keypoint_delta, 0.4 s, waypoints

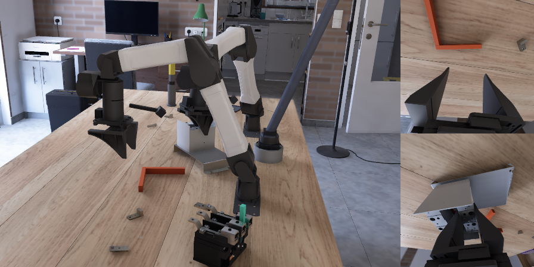R 26 445 1302, -12 99 -8, 52 -1 -85, 27. L -187 433 1080, -1 100 -3, -17 -3 -99, 75. Camera 1302, 1 33 94, 100 -3 0

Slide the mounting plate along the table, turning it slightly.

R500500499505500490494500508
